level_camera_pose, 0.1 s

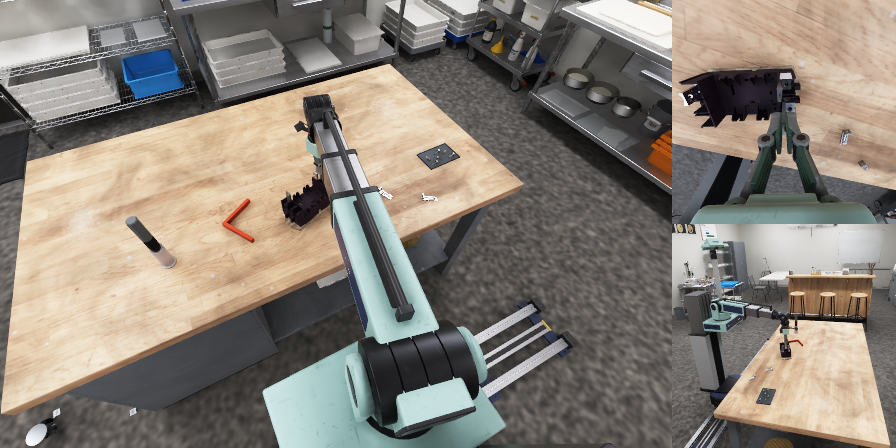R -48 747 750, 1 100 0, 68 -1 73, 4. Base. Camera 899, 0 82 58, 100 0 0
R488687437501600500568499573004 B500500500

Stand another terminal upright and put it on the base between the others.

R488687437500600499568501573000
